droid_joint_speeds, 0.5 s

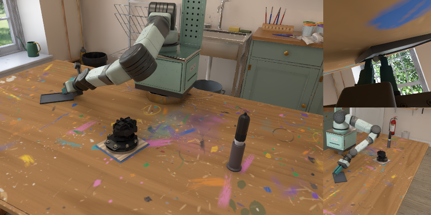R joints -18 103 -55 119 -13 -12 -43, 229 -426 25, -17 -85 -50, 95 -28 14, 15. Camera 1057 463 545, -80 -37 -47, -43 90 3

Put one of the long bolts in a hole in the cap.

[0.01, 0.01, 0.00, -0.01, 0.00, 0.00, 0.00, 0.84]
